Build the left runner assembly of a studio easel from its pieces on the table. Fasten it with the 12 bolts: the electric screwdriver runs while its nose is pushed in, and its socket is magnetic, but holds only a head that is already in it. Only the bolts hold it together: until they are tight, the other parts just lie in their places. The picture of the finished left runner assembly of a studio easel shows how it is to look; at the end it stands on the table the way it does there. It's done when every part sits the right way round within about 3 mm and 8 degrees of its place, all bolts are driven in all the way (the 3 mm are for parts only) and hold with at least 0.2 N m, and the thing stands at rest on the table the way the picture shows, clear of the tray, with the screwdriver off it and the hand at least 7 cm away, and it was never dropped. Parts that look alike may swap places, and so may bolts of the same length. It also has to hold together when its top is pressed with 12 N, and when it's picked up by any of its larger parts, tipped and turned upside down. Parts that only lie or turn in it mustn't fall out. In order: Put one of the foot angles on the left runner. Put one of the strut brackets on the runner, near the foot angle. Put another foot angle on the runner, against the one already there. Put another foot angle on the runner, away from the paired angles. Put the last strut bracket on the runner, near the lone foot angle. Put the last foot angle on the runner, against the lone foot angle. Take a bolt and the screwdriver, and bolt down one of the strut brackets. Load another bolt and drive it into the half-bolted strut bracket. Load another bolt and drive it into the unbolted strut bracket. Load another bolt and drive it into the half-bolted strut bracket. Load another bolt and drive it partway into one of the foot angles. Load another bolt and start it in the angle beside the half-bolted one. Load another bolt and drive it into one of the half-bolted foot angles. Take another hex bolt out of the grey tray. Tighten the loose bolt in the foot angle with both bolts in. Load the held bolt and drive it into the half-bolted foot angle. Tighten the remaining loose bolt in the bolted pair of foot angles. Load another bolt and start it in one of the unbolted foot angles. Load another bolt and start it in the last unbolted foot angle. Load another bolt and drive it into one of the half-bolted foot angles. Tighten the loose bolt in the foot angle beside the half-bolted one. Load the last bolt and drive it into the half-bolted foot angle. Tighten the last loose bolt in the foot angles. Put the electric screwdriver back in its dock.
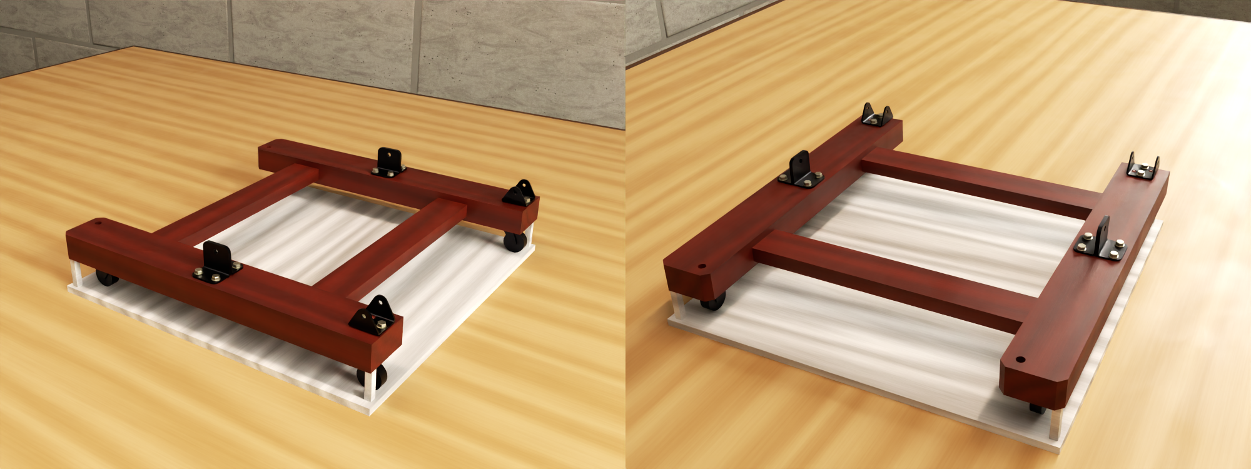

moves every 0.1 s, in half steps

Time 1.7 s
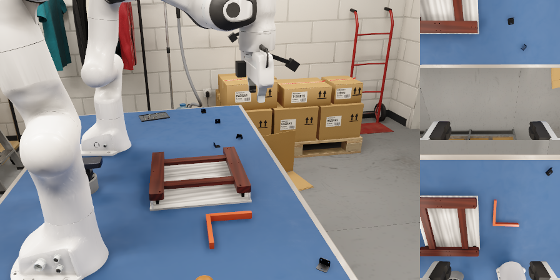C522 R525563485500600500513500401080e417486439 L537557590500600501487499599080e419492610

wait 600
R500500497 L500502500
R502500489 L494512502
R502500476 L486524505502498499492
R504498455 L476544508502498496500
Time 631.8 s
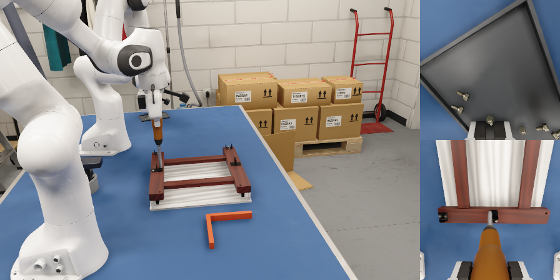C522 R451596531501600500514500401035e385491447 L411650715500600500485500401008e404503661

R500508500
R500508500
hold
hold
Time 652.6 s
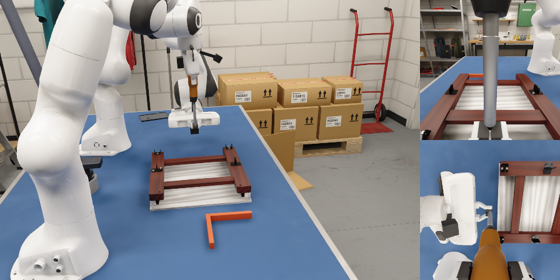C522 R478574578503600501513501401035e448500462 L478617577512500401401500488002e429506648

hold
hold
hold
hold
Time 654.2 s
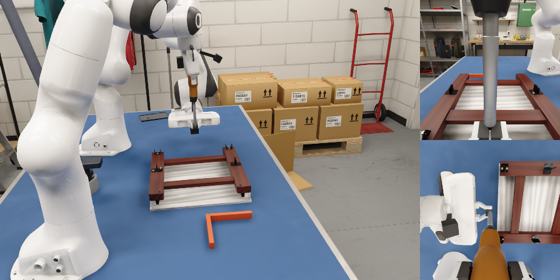C522 R478574578503600501513501401035e448500462 L478617577512500401401500488001e429506648

L500498500500500500510
hold
hold
R502504499
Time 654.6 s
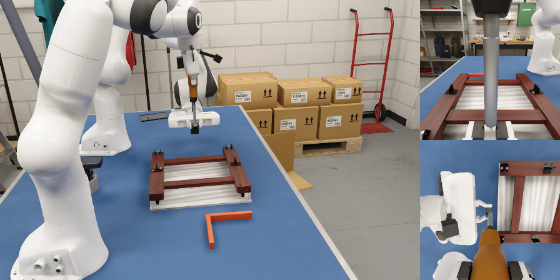C522 R478574578503600501513501401035e449500462 L478617577512501401401500488011e429506648

R503498498
R502492496
R498488494 L499498508
R493484490 L498500521501500502500
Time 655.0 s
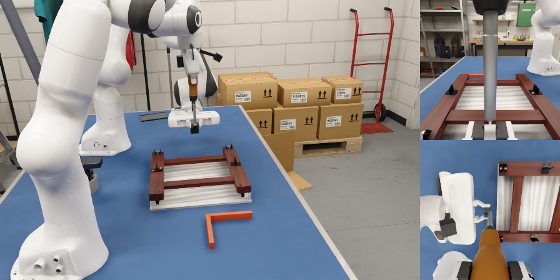C522 R478573577503600501513501401035e448499462 L478616578512500401401500488011e429505648

R481482477e479480478 L496504542506498508500
R469486458 L494506562511498514496
R456496440 L492510580517498523500
R448504429 L491512589520498530500
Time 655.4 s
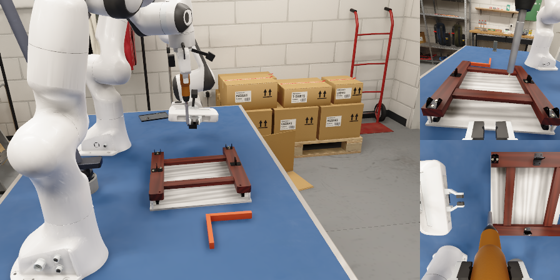C522 R470571567503600502513502401035e438493455 L477618592513511401402488486005e424502646

R444516424496500501500 L494512596525496534504
R446524423e306486507 L495512601525494534500
R449520421 L495512601525494534500
R451512420 L493514598525492534500
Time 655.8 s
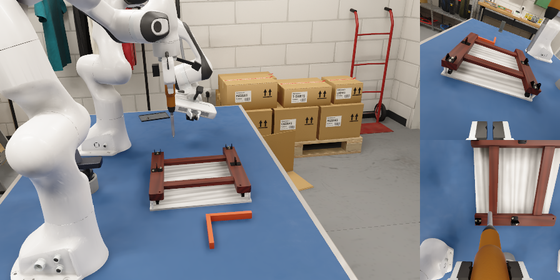C522 R461575553503600501513500401035e400489454 L476620611512529405407469479005e418498643

R447514422 L494516599527490533500
R447518422 L493518602527488533500
R451524427 L492514603527486533500
R455530436 L493510602528484531500
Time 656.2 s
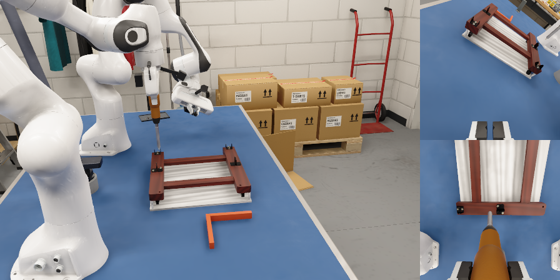C522 R448580535503600501513501401035e379493445 L474623635511551415421452461005e415496643

R470536455 L489510603527482530500e482496503
R481538474 L484514603529482529500
R490536487 L475516601527480527500
R495530496 L465514593527480527500
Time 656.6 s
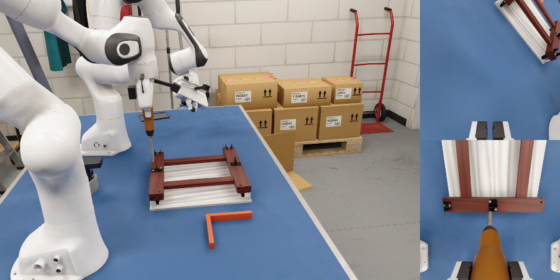C522 R445588530503600500513500401035e375495441 L470626656510569428439447441005e412495643

R497520500 L450516587527478527500
R500512500 L437516579528478524500
L426516572528476524500
R501502502 L420518567528474524500
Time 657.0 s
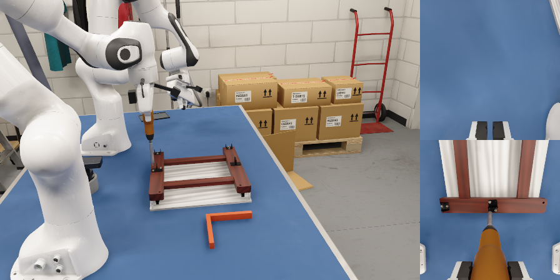C522 R445591530503600500513499401035e376494442 L458629671508581442458450424005e408493642

L415516560528474521500
R500498500 L410514557530472520500
L412512555529472519500
L412512555527472517500
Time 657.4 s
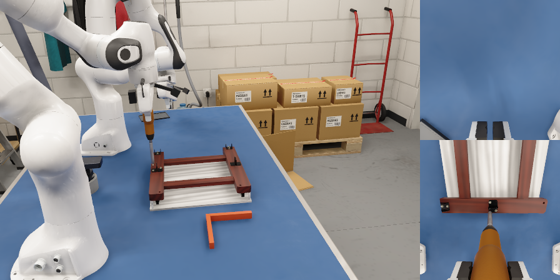C522 R445591530503600500513500401035e376494442 L437632686505593463485464408005e403491639

L414512556529472516500
L413510554531470515500
L412512555530470513500
L412516555530470510500
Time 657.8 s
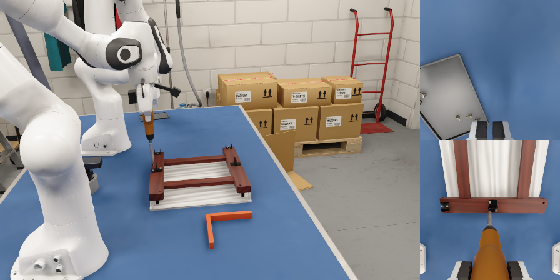C522 R445591530503600500513500401035e376494442 L419634698502599484509484402005e398491639

L421520548526472508500
L432522543522476506500
L454522529515484504500
L473518515510492503500
